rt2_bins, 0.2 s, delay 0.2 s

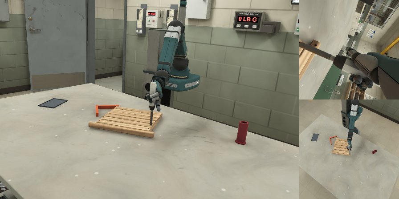R 296 -705 149, -27 -90 -35, 94 -33 12, 0, tips 65 96 79, 21 32 68, 4 34 60. Base. Camera 977 -1580 501, -57 77 -29, 79 60 6

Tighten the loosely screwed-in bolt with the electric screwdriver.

0 128 128 128 128 128 128 255 128 128 128 128 128 128 128 128 128 128 128 128
